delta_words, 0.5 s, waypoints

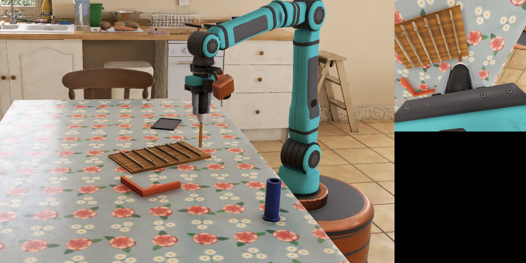R 29 464 1723, 0 100 0, 83 0 56, 36. Base. Camera 1395, 1 30 95, 100 -3 0

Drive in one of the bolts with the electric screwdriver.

R left 5 down 3 away 7 tipaway 0 close 10
